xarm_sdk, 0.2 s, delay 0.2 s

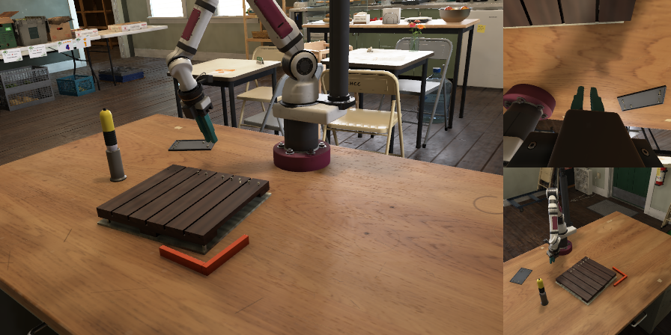R 175 -200 96, -35 1 -94, 1 -100 -1, 12. Camera 1049 673 506, -71 -59 -38, -62 78 -7
arm.set_servo_cartesian([174.5, -199.9, 96.1, -179.2, 20.4, 1.1])
arm.set_gripper_position(129)

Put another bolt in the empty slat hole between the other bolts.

arm.set_servo_cartesian([110.9, -279.7, 80.4, -180.1, 31.2, 16.5])
arm.set_gripper_position(123)
